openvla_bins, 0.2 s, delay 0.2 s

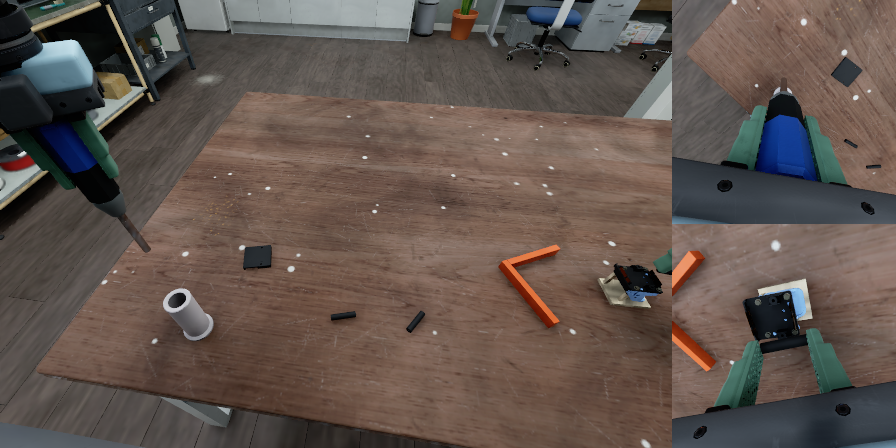R 540 67 472, -15 64 75, 98 20 3, 42. L -284 -61 344, 0 67 74, 88 -35 31, 33. Base. Head 8 48. Camera 1263, 0 -67 -74

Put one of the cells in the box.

128 128 128 128 128 128 74 128 128 128 128 128 128 0 128 132 128 128 128
